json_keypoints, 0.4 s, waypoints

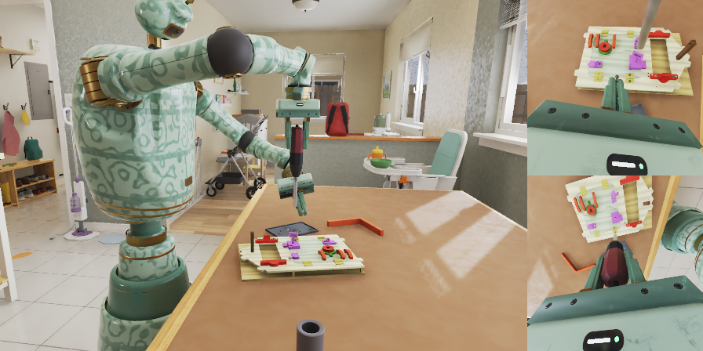R 484 -50 303, 0 -1 -100, -96 -27 1, 34. L 502 11 94, 27 -73 -63, -96 -18 -20, 2. Base. Camera 536 -992 410, -15 97 -20, 99 15 0
{"right": {"points": [484.9, -48.6, 422.5, 510.6, -42.3, 302.4, 458.4, -57.0, 302.7]}, "left": {"points": [469.9, 98.8, 169.2, 492.0, 9.0, 92.0, 512.9, 13.0, 96.4]}, "base": [0.0, 0.0, 0.000]}

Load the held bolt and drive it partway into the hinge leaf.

{"right": {"points": [484.5, -48.4, 423.8, 505.5, -43.4, 303.7, 462.8, -55.4, 303.9]}, "left": {"points": [455.9, 77.1, 183.2, 483.6, 8.8, 87.9, 497.8, 1.1, 99.7]}}
